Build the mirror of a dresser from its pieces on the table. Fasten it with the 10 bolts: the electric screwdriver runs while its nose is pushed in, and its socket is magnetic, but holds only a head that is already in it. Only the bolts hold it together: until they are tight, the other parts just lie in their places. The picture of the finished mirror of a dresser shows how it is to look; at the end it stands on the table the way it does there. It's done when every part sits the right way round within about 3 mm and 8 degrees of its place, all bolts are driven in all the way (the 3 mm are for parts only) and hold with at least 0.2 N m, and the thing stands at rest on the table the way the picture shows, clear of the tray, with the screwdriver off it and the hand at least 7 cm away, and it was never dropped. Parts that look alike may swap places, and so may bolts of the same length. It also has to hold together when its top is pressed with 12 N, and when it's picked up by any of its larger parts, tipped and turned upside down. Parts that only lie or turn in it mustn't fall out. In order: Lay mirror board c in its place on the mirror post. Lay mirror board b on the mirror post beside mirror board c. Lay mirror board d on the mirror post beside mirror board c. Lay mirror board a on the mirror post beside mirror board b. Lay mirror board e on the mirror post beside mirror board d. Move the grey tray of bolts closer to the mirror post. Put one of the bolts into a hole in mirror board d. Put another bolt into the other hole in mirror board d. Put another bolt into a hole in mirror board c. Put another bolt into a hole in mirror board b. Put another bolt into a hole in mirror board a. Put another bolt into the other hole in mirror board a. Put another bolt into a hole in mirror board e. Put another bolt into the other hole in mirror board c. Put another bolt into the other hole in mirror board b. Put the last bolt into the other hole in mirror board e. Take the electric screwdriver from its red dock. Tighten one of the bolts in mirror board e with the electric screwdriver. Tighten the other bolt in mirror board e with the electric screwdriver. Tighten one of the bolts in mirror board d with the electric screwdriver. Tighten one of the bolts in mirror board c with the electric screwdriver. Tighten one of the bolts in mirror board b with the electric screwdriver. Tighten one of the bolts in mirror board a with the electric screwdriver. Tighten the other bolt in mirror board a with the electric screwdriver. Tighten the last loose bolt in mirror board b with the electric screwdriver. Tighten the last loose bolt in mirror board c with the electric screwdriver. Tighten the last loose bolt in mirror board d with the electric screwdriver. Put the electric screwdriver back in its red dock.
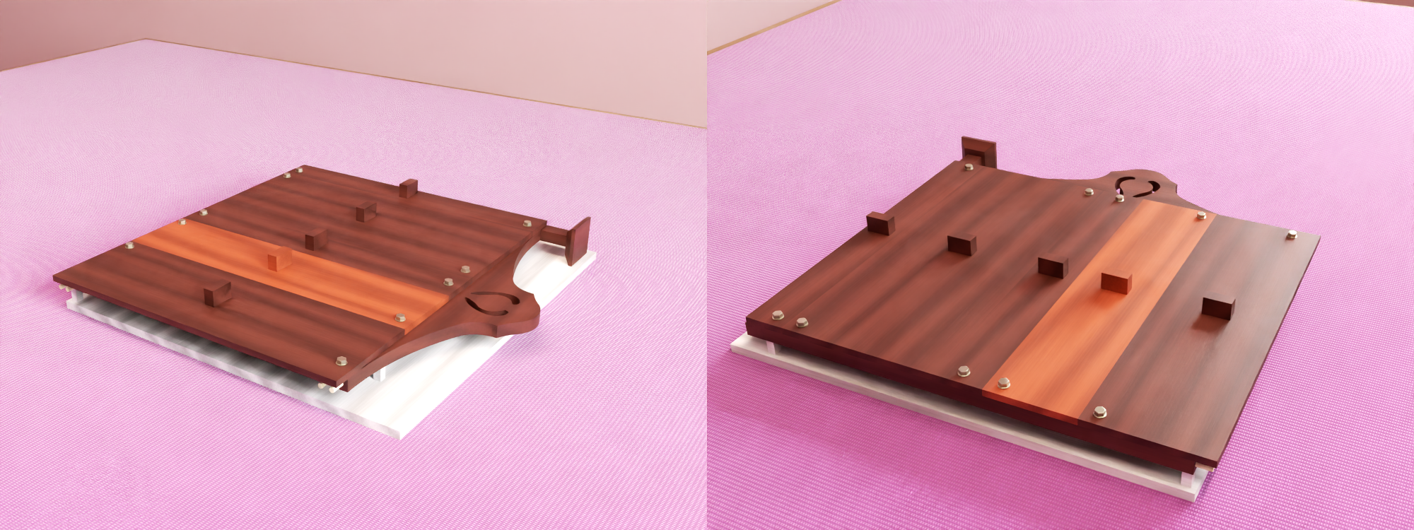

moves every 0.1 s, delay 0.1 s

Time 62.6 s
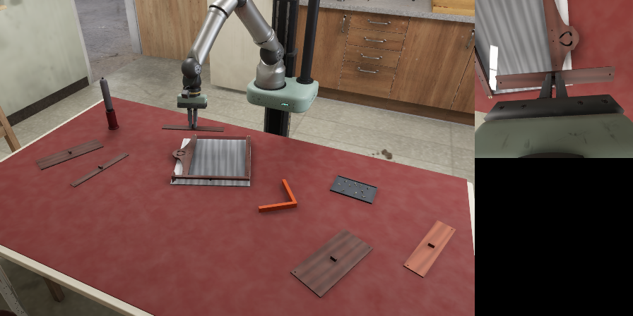C535 R458689569499598478400501506007e497578644

R535509470500499500500
R535509472500498500500
R533510474
R528511477499499500500
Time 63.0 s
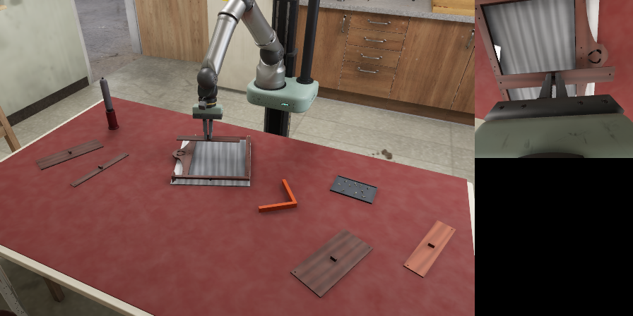C535 R474694555500598478400501503007e503581634

R521514482
R513515488
R506513494
R502511498
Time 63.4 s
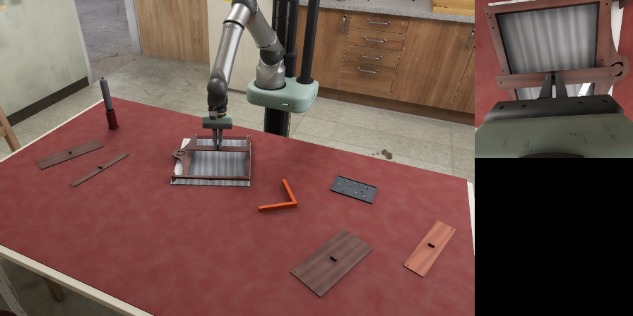C535 R482700548500597478400501503007e506584627

R500508500
R500505500
hold
hold
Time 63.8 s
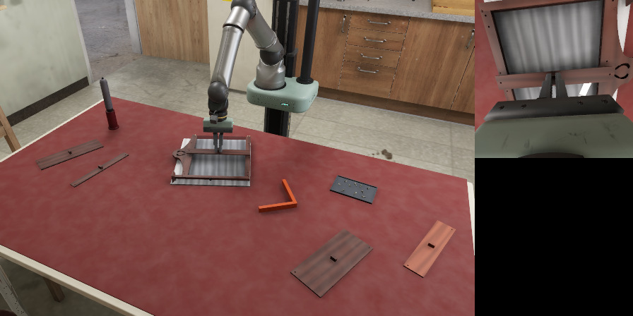C535 R482703548500597477400501503007e506586626

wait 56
R500502500501499500500
R500504501
R500504501
R500502500
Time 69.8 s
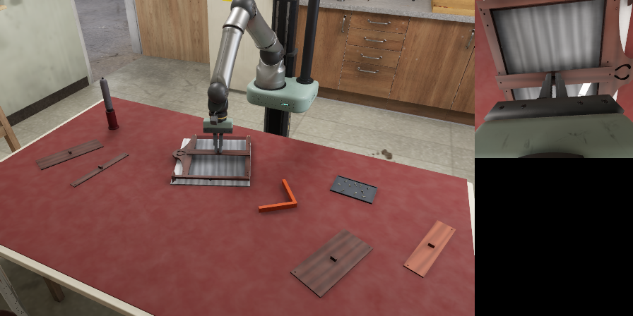C535 R482704548500598478400501502007e505587625

R500502500
R500502500
R500502500
R500502500
